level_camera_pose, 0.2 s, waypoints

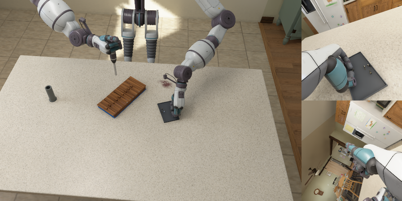R -109 864 1076, 97 -8 21, 22 3 -98, 0, tips 85 117 98, 32 44 80, 7 43 72. L 144 1374 1033, -22 97 -4, -17 0 99, 0, tips 24 -44 133, 27 -72 136, 9 -54 93. Base. Camera 1376, 1 77 63, 100 -1 0
R473716519597492521522503402000t500500500i500500500m500500500 L536844508478597496483500599000t500500500i500500500m500500500 B500500500

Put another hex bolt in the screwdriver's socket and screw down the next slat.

R473716519597493521522503402000t498501500i500502496m500504497 Lt500496500i500505500m500500499
